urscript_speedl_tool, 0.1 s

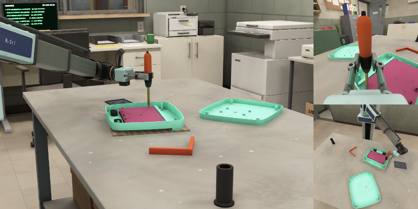R -42 316 1814, 89 0 -45, -45 1 -89, 30. Base. Camera 473, 0 23 97, 100 1 0

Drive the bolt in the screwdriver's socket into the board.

speedl(in_tool([0.000, 0.000, 0.000, 0.00, 0.00, 0.00]), a=5)
rq_move(252)
set_base([0.000, 0.000, 0.00])
